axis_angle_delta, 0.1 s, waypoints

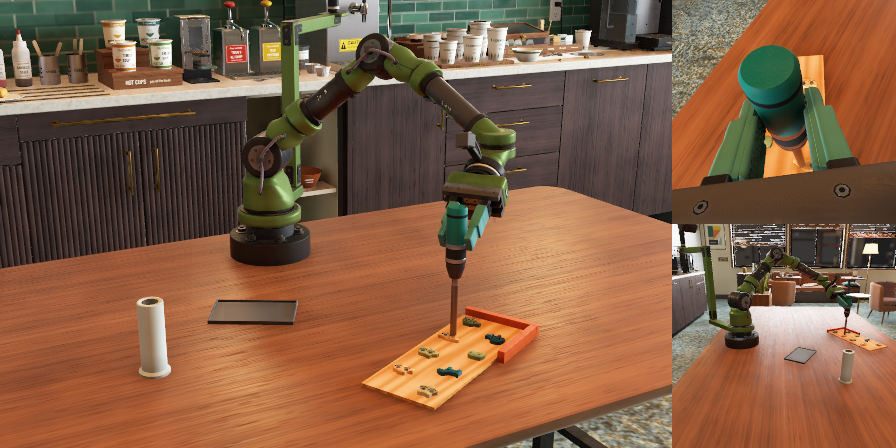R 450 -324 181, -14 -84 -52, -99 17 -1, 33. Camera 664 -1599 605, -29 91 -30, 95 31 0

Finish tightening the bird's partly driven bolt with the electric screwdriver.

position: -0.1 0.1 -0.6; rotation: -0.85 0.03 0.52 0.1; gripper: 0.0
